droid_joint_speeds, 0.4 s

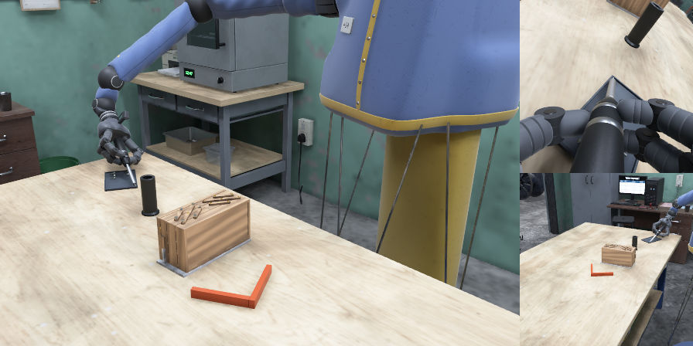R joints 82 65 -116 81 -35 59 88, 711 -430 48, -7 87 -49, 86 30 41, 16, tips 0 -24 159, 15 18 157, -15 11 160. Torso joints 711. Base. Camera 939 1100 593, -39 -85 -37, -91 41 0

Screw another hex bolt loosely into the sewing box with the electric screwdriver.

[0.02, 0.03, -0.06, 0.05, 0.19, -0.03, -0.54, 0.99, 0.000, 0.000, 0.000, 0.000, 0.000, 0.000, 0.000, 0.000, 0.000, 0.000, 0.000, 0.000, 0.000]
